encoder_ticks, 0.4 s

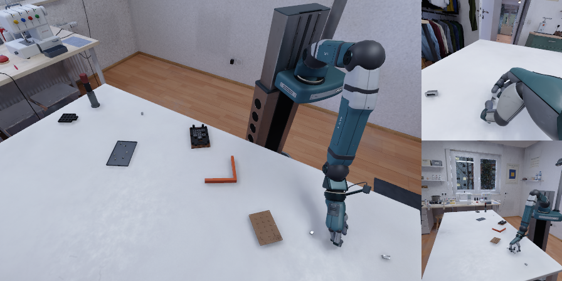R joints 29 61 99 -29 47, 638 -277 13, 51 22 -83, 43 -90 2, 12, tips 17 28 107, 17 66 108, 7 43 74. Torso joints 641. Base. Camera 709 -822 780, -63 31 -71, 43 90 2
2375,2741,3175,1716,2582,12,17,28,107,17,66,108,7,43,74,641,0,0,2048

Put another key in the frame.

2365,2718,3151,1828,2412,12,17,28,106,18,66,108,7,44,74,641,0,0,2048
